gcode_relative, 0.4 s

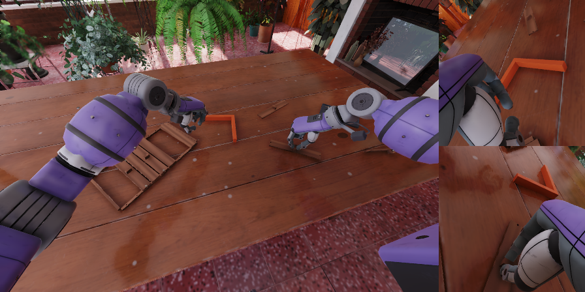R 469 -383 23, 0 -1 -100, 66 76 0, 0, tips 15 37 123, 16 56 124, 7 45 63, -10 43 56. L 598 -70 78, 4 -5 -100, -58 81 -6, 4, tips 17 -33 106, 18 -61 108, 6 -43 74, -10 -40 66. Base. Head -17 50. Camera 180 -22 478, 62 -18 -77, -29 -96 0

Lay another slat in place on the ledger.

T1 G91 G1 X-1.0 Y-0.7 Z23.2
T2 G91 G1 X0.0 Y0.0 Z0.0 A0.0 B0.0 C0.0 S4.2
